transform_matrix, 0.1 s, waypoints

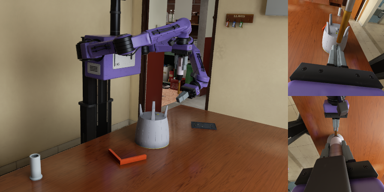R 500 35 377, 0 -1 -100, 100 2 0, 35. L 502 43 199, -16 -90 -41, -98 17 0, 3. Base. Camera 1288 -1297 619, -59 77 -26, 79 62 4
right matrix: -0.019 1.000 0.000 0.500 1.000 0.019 -0.006 0.035 -0.006 0.000 -1.000 0.377; gripper: 0.035
left matrix: -0.071 -0.985 -0.158 0.502 -0.401 0.173 -0.900 0.043 0.913 0.000 -0.407 0.199; gripper: 0.003
base: 0.000 0.000 0.000

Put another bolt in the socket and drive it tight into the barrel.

right matrix: -0.025 1.000 0.004 0.499 1.000 0.025 -0.001 0.034 -0.001 0.004 -1.000 0.379; gripper: 0.026
left matrix: -0.072 -0.985 -0.158 0.501 -0.401 0.173 -0.900 0.043 0.913 -0.001 -0.407 0.200; gripper: 0.005
base: 0.000 0.000 -0.001
